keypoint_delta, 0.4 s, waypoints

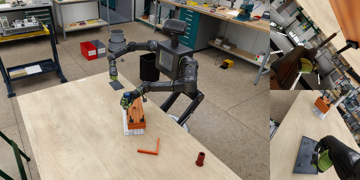R -165 1059 1707, 1 100 -3, 21 -3 -98, 2, tips 18 35 107, 18 59 108, 6 44 74, -10 40 66, -21 39 60. L -46 857 1055, -20 11 -97, 96 -17 -22, 0, tips 15 -43 124, 17 -53 123, 6 -42 80, -10 -38 77, -22 -37 74. Base. Camera 1103, 1 56 83, 100 -2 0

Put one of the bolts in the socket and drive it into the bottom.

R500500500501500496499500505t500501500i500500500m500500500r501500499l500500500 L500500502500503501500502501t502487495i502512494m500499494r500498489l502498485 B500500500
